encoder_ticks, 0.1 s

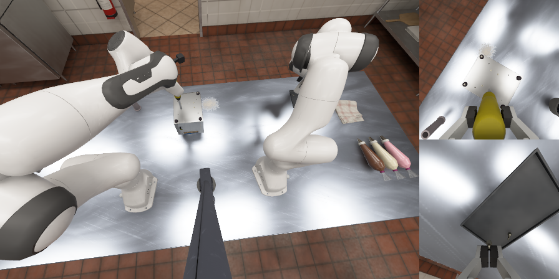R joints -10 38 -24 114 26 33 -89, 556 -697 51, 0 0 -100, -61 79 0, 2. L joints 2 -34 32 152 48 42 -59, 414 94 346, 23 -41 -88, -87 -50 0, 32. Camera -102 -6 889, 39 -4 -92, -11 -99 0
1932,2477,1780,3346,2349,2429,1034,2,2073,1660,2408,3774,2590,2524,1378,32

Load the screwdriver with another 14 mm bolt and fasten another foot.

1932,2478,1780,3346,2350,2428,1033,0,2073,1663,2412,3777,2590,2517,1376,0
